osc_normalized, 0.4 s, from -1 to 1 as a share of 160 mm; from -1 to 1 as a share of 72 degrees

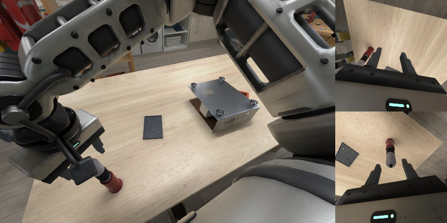R 299 74 221, 11 8 -99, -60 80 0, 58. L 440 206 269, 0 0 -100, 100 -10 0, 52. Base. Head -27 45. Camera 112 -37 501, 63 -33 -71, -46 -89 0

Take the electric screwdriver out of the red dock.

[0.009, 0.003, -0.071, 0.000, 0.000, 0.000, -0.06, 0.000, 0.000, 0.000, 0.000, 0.000, 0.000, 0.05, 0.000, 0.000, 0.000, 0.000, 0.000]
